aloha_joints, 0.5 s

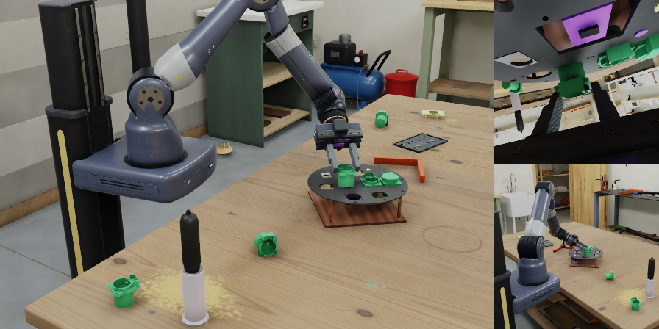R joints -31 53 89 -70 68 139, 548 63 109, 42 -76 -49, 87 49 -1, 42. Torso joints 467. Base. Camera 860 -1237 652, -37 85 -38, 92 39 -2
[-0.535, 0.933, 1.552, -1.218, 1.187, 2.418, 0.38, 0.467, 0.000, 0.000, 0.000]

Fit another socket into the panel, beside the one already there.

[-0.486, 0.883, 1.560, -1.132, 1.077, 2.321, 0.29, 0.467, 0.000, 0.000, 0.000]
